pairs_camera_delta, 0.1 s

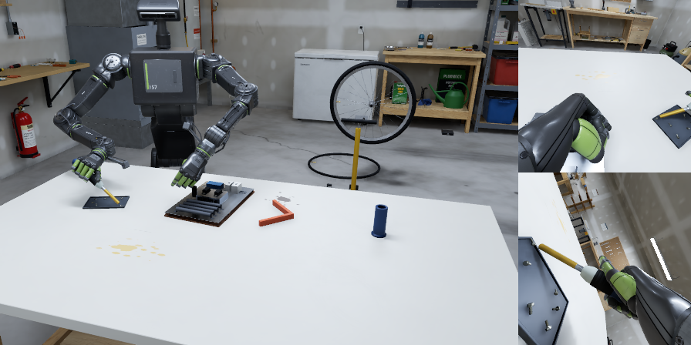R -644 48 1632, -44 83 -34, 29 -22 -93, 0, tips 65 97 77, 22 31 74, 5 28 63, -11 28 59, -27 38 70. L -300 39 1611, -62 67 41, 10 -45 89, 0, tips 21 -44 80, 17 -47 124, 6 -44 74, -10 -40 66, -22 -38 60. Base. Camera 1476, 0 -93 -36

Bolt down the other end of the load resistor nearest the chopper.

R: position x=+11 y=-18 z=-8 rotation rx=+4.1 ry=-1.3 rz=+7.5 grip=+1 thumb thumb_x=-1 thumb_y=-1 thumb_z=+2 index index_x=-1 index_y=+0 index_z=-4 middle middle_x=+0 middle_y=+2 middle_z=-4 ring ring_x=+0 ring_y=+2 ring_z=-3 little little_x=+0 little_y=+1 little_z=-2 | L: position x=+0 y=+0 z=+0 thumb thumb_x=+0 thumb_y=+0 thumb_z=+0 index index_x=+0 index_y=+0 index_z=+0 middle middle_x=+0 middle_y=+0 middle_z=+1 ring ring_x=+0 ring_y=+0 ring_z=+0 little little_x=+0 little_y=+0 little_z=+0 | base forward=+0 left=+0 turn_left=+0.0
